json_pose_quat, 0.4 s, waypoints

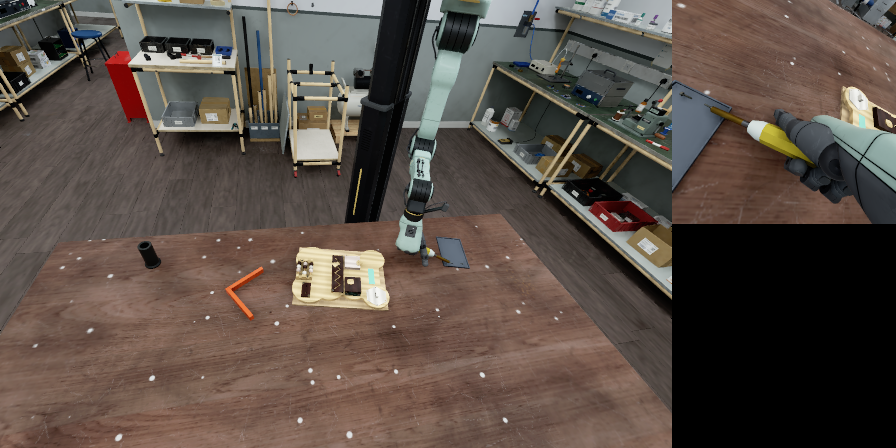R 252 -380 767, -13 42 -90, 33 -84 -43, 0, tips 80 114 95, 28 41 84, 7 39 70, -16 37 60. Base. Camera 407 -1215 1592, -37 64 -68, 82 57 9
{"arm": {"position": [0.252, -0.380, 0.767], "rotation": [0.222, -0.958, -0.178, 0.026], "gripper": 0.000, "thumb": [0.080, 0.114, 0.095], "index": [0.028, 0.041, 0.084], "middle": [0.007, 0.039, 0.070], "ring": [-0.016, 0.037, 0.060]}, "base": [0.000, 0.000, 0.000]}

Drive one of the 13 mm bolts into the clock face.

{"arm": {"position": [0.255, -0.380, 0.767], "rotation": [0.220, -0.958, -0.183, 0.031], "thumb": [0.079, 0.114, 0.096], "index": [0.028, 0.041, 0.082], "middle": [0.006, 0.042, 0.068], "ring": [-0.016, 0.042, 0.058]}, "base": [0.000, 0.000, -0.001]}
